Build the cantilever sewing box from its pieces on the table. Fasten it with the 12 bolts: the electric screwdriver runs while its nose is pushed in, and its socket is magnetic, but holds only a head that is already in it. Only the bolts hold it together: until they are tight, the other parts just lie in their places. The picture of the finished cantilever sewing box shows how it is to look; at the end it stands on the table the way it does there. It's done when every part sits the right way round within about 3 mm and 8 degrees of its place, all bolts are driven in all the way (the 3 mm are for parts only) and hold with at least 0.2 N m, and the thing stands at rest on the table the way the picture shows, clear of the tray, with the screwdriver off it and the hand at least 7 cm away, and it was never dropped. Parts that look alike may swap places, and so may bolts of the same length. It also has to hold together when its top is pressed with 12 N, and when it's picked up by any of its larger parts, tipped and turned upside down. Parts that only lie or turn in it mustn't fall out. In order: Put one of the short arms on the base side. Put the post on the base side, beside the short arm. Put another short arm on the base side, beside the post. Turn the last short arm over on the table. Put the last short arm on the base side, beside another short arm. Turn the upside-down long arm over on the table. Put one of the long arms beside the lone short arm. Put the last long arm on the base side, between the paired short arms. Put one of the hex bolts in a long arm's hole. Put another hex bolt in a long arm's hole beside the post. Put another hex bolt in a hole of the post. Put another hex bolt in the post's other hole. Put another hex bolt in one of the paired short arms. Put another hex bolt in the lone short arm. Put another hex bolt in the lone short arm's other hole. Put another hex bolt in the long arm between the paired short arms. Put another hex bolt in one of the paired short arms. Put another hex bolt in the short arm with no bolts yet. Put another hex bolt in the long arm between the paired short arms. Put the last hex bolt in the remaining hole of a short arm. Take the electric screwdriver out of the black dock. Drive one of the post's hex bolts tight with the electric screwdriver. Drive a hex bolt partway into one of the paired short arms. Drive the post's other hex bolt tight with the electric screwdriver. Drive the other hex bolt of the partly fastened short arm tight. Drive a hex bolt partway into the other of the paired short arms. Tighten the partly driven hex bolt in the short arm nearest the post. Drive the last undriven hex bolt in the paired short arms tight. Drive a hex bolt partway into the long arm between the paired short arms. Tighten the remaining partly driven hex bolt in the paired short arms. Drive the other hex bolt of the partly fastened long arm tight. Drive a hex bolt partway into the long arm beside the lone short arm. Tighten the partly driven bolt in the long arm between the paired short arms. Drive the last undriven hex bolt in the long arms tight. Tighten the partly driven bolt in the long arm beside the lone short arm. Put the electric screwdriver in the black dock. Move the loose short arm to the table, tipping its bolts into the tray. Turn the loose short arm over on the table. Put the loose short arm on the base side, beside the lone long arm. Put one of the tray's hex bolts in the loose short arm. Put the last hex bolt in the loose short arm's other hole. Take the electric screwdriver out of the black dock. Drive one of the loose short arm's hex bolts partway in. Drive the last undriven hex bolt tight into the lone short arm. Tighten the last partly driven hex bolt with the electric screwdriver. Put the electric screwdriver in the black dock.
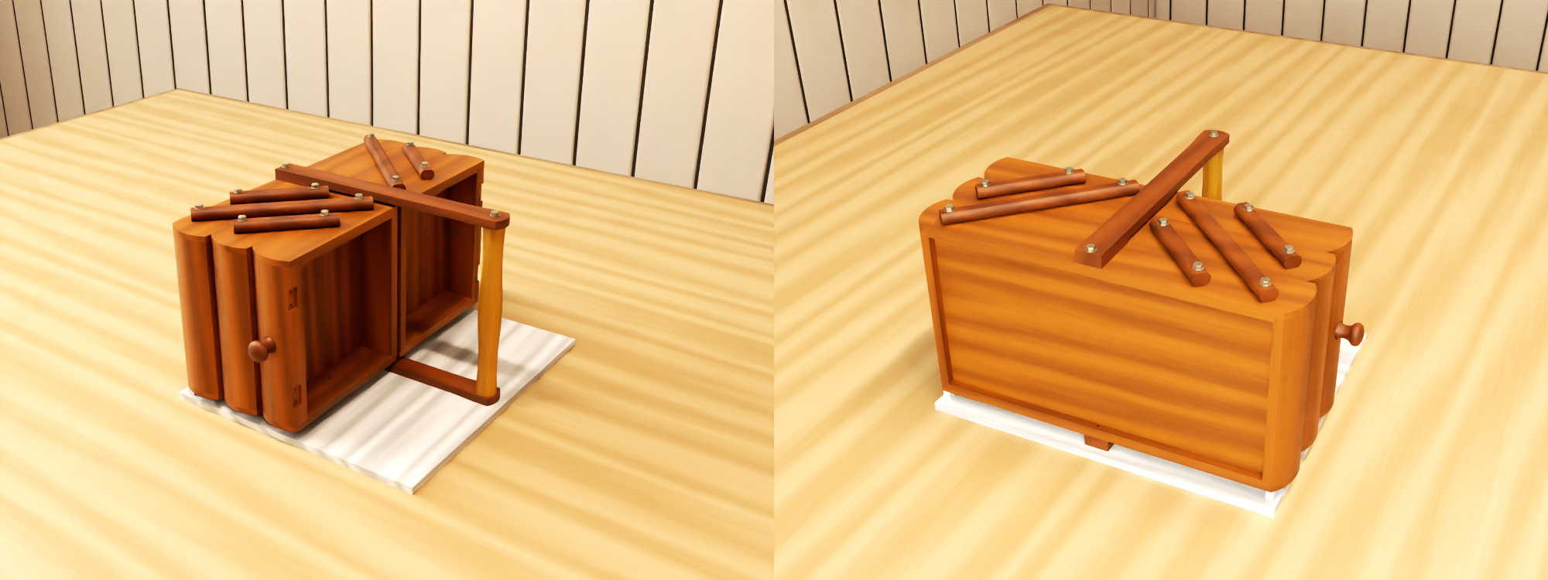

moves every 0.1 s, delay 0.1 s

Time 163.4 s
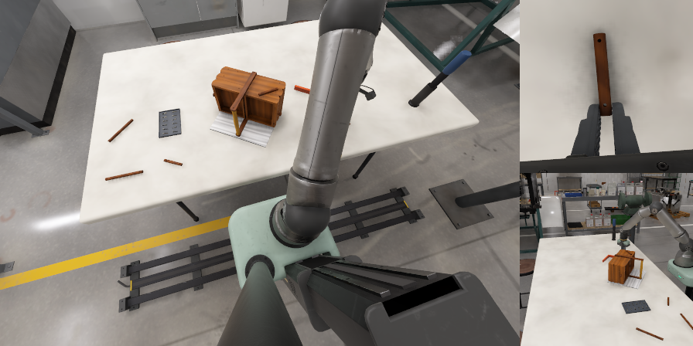C566 R586654393501600499440500420012e540539339

R499507501
hold
hold
hold
hold
